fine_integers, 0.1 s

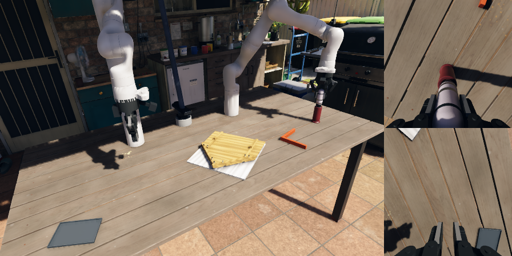R 439 -398 251, 0 0 -100, 94 -33 0, 14. L 450 649 171, -1 0 -100, -87 -50 0, 32. Camera 1196 -536 641, -80 39 -46, 47 88 -7
43891,-39833,25063,25588,18205,-39,1419,45017,64908,17071,-27181,15745,97,3183

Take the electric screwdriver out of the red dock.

43917,-39832,25040,25590,18205,-37,1419,45091,64942,20320,-27162,15758,81,0
